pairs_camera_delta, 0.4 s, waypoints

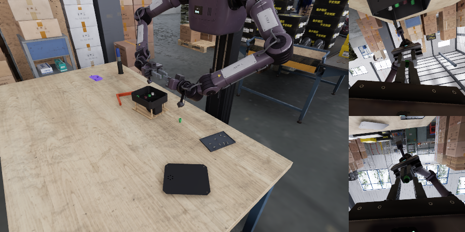R -61 -211 1021, 63 44 -64, 78 -35 52, 28. L -42 -195 1004, -63 -44 64, -73 4 -68, 7. Base. Camera 1394, 1 -83 -55

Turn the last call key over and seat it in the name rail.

R: position x=+0 y=+0 z=+0 grip=-28 | L: position x=+0 y=+0 z=+0 grip=-7 | base forward=+0 left=+0 turn_left=+0.0
